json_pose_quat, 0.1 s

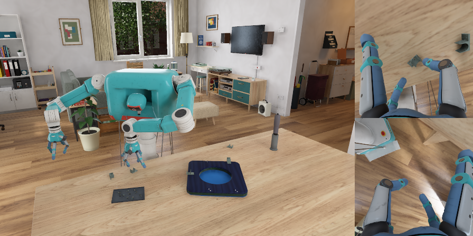R 386 -367 100, 0 0 -100, 42 -91 0, 37, tips 0 -25 123, 96 0 109, 0 26 123, -94 0 111. L 323 54 56, 0 0 -100, 90 -43 0, 51, tips 0 33 123, 92 0 112, 0 -32 123, -96 0 109. Base. Camera 1389 610 703, -91 -26 -32, -27 96 -2
{"right": {"position": [0.386, -0.367, 0.100], "rotation": [0.001, -0.977, -0.215, 0.002], "gripper": 0.037, "thumb": [0.000, -0.025, 0.123], "index": [0.096, 0.000, 0.109], "middle": [0.000, 0.026, 0.123], "ring": [-0.094, 0.000, 0.111]}, "left": {"position": [0.323, 0.054, 0.056], "rotation": [0.001, -0.846, -0.533, 0.000], "gripper": 0.051, "thumb": [0.000, 0.033, 0.123], "index": [0.092, 0.000, 0.112], "middle": [0.000, -0.032, 0.123], "ring": [-0.096, 0.000, 0.109]}, "base": [0.000, 0.000, 0.000]}

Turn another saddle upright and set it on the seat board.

{"right": {"gripper": 0.038, "middle": [0.000, 0.025, 0.123], "ring": [-0.096, 0.000, 0.108]}, "left": {"position": [0.328, 0.050, 0.044], "rotation": [0.005, -0.851, -0.525, 0.003], "gripper": 0.052, "index": [0.096, 0.000, 0.109], "middle": [0.000, -0.033, 0.123], "ring": [-0.096, 0.000, 0.108]}}
